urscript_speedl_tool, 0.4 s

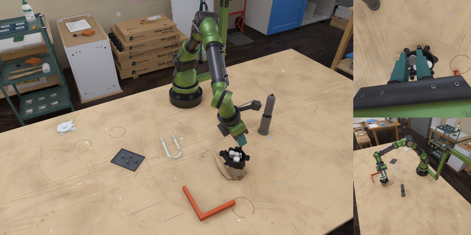R 192 641 624, 38 91 15, 35 1 -94, 20. Camera 783, -3 65 76, 100 4 0

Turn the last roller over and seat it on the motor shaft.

speedl(in_tool([-0.008, 0.032, 0.024, 0.01, 0.01, -0.04]), a=5)
rq_move(224)
